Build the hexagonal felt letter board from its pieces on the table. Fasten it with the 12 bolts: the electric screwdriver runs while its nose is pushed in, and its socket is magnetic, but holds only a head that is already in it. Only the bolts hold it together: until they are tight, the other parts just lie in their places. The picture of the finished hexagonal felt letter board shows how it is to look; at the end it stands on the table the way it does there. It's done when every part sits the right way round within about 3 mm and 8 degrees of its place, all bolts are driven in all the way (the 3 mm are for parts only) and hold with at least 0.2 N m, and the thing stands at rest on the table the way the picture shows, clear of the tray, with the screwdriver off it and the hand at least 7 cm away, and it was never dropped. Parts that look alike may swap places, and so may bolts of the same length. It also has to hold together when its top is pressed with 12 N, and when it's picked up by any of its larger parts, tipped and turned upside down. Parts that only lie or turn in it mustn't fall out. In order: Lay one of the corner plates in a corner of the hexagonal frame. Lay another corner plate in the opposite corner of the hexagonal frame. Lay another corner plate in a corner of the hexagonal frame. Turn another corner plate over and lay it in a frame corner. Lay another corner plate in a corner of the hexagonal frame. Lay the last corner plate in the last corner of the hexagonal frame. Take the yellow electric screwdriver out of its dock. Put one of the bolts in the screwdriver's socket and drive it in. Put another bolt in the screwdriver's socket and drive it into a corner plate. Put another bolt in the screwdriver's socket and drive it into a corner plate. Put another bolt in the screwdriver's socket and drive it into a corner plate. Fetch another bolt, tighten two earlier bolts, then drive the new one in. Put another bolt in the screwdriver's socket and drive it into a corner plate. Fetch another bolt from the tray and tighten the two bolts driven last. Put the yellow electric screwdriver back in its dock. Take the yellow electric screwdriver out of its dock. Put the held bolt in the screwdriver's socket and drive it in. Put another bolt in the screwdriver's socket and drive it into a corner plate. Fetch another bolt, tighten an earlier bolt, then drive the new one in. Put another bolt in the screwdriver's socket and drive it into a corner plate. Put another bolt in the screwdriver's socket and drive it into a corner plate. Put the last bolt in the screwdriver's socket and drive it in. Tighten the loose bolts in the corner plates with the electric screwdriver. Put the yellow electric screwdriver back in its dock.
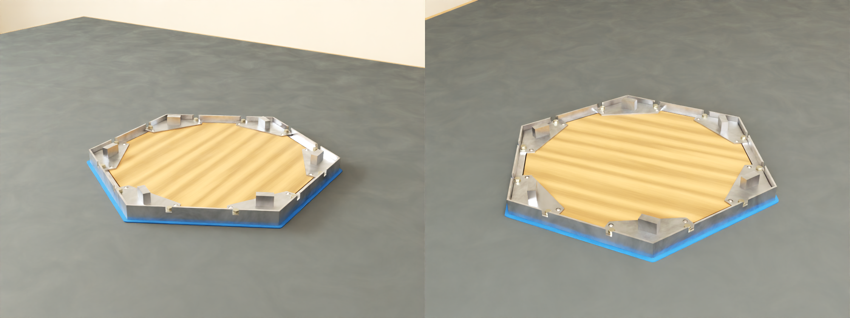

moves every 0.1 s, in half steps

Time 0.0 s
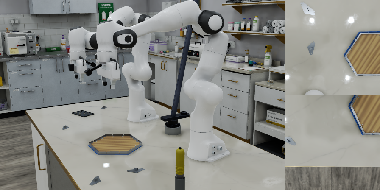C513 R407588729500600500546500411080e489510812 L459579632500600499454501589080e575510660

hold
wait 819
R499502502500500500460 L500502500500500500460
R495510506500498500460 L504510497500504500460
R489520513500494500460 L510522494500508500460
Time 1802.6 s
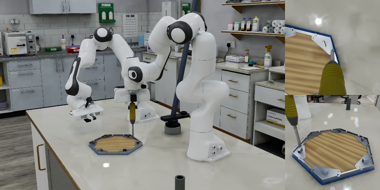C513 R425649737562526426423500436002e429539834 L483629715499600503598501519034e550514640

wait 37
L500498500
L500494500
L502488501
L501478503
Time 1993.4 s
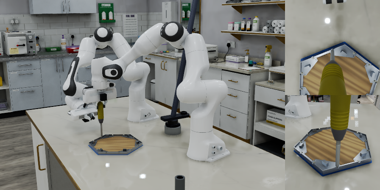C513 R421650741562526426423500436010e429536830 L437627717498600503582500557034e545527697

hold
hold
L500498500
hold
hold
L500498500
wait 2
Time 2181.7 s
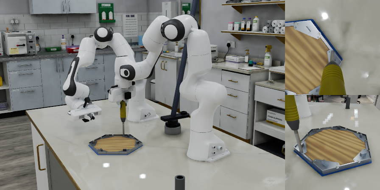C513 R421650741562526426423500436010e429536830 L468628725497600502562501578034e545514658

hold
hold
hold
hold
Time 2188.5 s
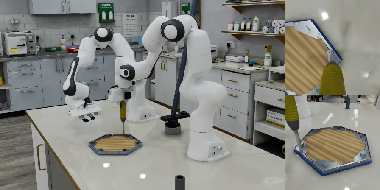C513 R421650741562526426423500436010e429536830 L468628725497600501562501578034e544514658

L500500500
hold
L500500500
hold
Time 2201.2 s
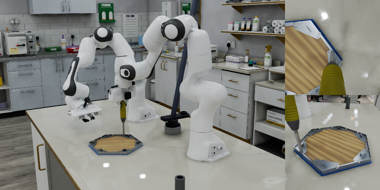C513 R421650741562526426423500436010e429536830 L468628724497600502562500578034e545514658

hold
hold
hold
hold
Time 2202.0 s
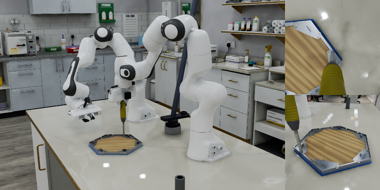C513 R421650741562526426423500436010e429536830 L468628724497600502562500578034e545514658

hold
hold
hold
hold
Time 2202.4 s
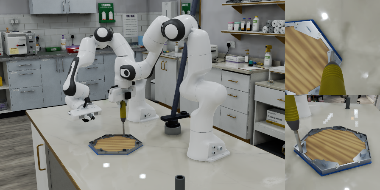C513 R421650741562526426423500436010e429536830 L468628725497600502562501578033e545514658

hold
hold
L500502500
L500504500
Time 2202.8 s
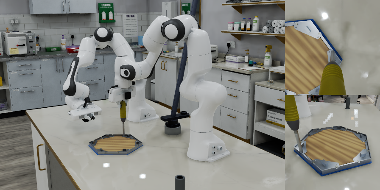C513 R421650741562526426423500436010e429536830 L468628725497600502562501578033e545514658

L498508499
L500512500
hold
L503500499
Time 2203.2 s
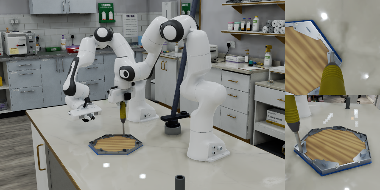C513 R421650741562526426423500436010e429536830 L468629725497600502561500579034e543514657

L502494501
L502496501
hold
hold
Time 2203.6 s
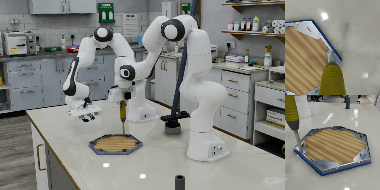C513 R421650741561526426423500436010e429536830 L468628725497600502562501578034e545514658

hold
hold
hold
hold
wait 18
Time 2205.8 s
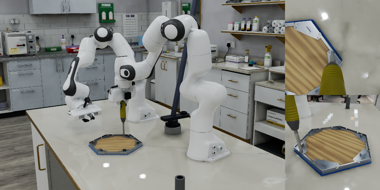C513 R421650741562526426423500436010e430536830 L468628725497600502562501578034e545514658

L500502500
L500506500
L502510501
L502512501
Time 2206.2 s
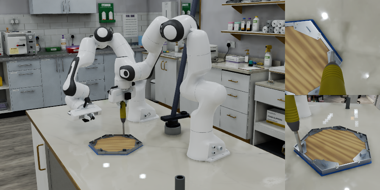C513 R421650741562526426423500436010e430536830 L468629725497600502562501579034e544514658

L501508498
L501500498
L503498499
L502496501
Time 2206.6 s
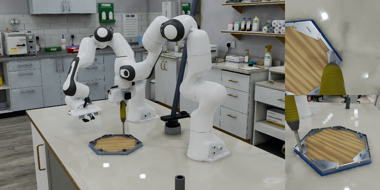C513 R421650741562526426423500436010e430536830 L468628725497600502562500578034e544514658

hold
hold
L502498501500500500500
hold
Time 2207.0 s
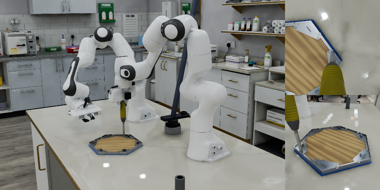C513 R421650741562526426423500436010e429536830 L468628725497600502562501578034e545514658

L500500500
hold
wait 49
L500498500
L500496500
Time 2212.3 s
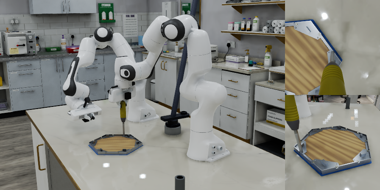C513 R421650741562526426423500436010e429536830 L468628724497600502562500578034e545514658

L499488502
L497478501
L497472501
L497474501
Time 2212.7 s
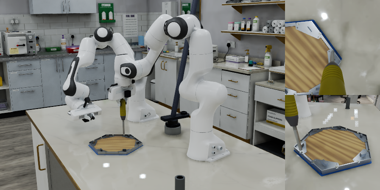C513 R421650741562526426423500436010e429536830 L468625725497600502562500578034e550513662

L499478502
L499484502e532500539
L497488501
hold
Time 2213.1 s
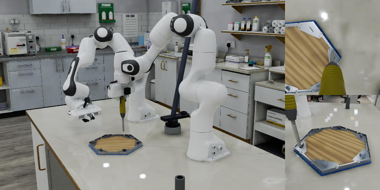C513 R421650741562526426423500436010e429536830 L467621725497600502562500578034e557512669

hold
hold
hold
hold
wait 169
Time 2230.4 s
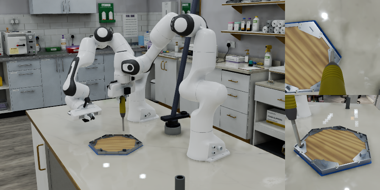C513 R421650741562526426423500436010e429536830 L468621725497600502562500578034e557512670

hold
hold
hold
hold
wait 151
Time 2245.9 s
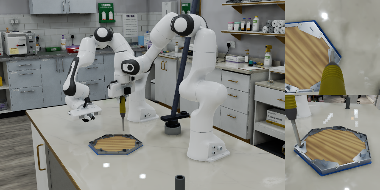C513 R421650741562526426423500436010e429536830 L468621725497600502562500578034e557512670

L500498491500502500500
L499498479500506500500
L497498461500512500500
L498498441500516500500
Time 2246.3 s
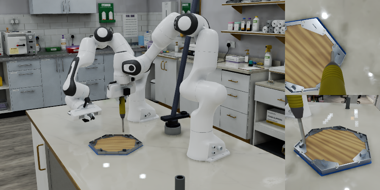C513 R421650741562526426423500436010e429536830 L467621720497600502566500575034e561512672

L498498423500520500500
L498498410500524500500
L498498403500524500500
L496498402497526501500
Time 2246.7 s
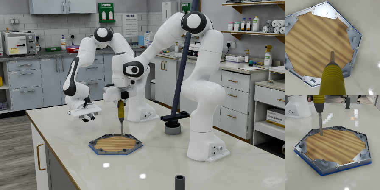C513 R421650741562526426423500436010e429536830 L467621699498600504580499560034e568512674

L495498403497526501500e513500500
L497498404500526500500
L497500404500526500500
L496500406500524500500
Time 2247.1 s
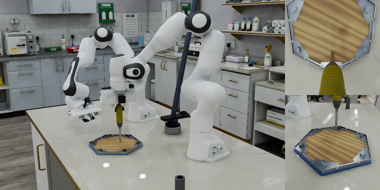C513 R421650741562526426423500436010e429536830 L466621678498600505591500542034e570512672

L497498416500522500500
L498498428500518500500
L499498448498514499500
L500498469498508499500
